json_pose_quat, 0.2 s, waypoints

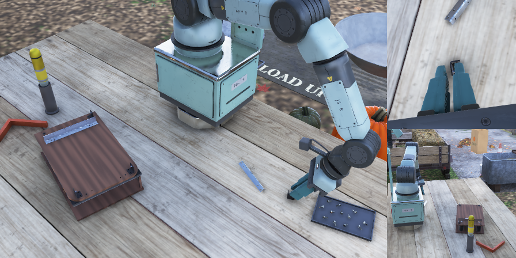R 135 435 37, 20 -47 -86, -92 -40 0, 12. Camera 835 708 871, -56 -51 -66, -67 75 -1
{"arm": {"position": [0.135, 0.435, 0.037], "rotation": [0.146, 0.808, -0.527, 0.219], "gripper": 0.012}}

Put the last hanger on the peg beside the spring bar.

{"arm": {"position": [0.135, 0.435, 0.027], "rotation": [0.144, 0.808, -0.528, 0.219]}}
